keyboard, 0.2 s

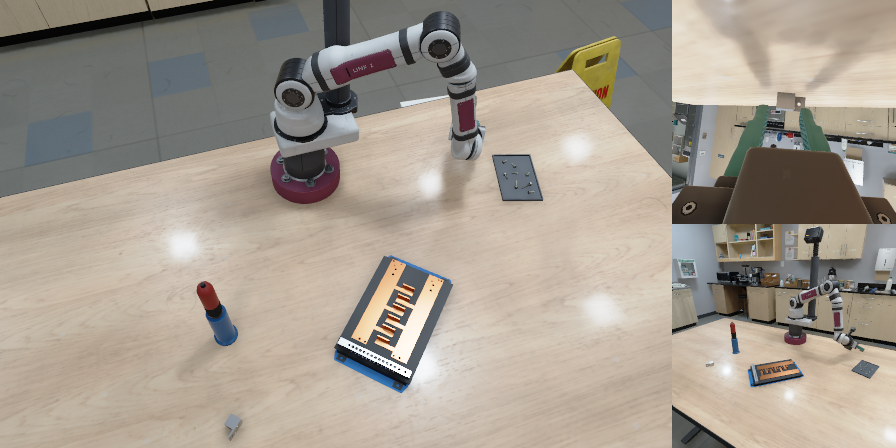R 325 940 1001, 23 50 84, -97 0 26, 34. Camera 972, -2 81 59, 100 2 0

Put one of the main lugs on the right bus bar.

> f1 w1
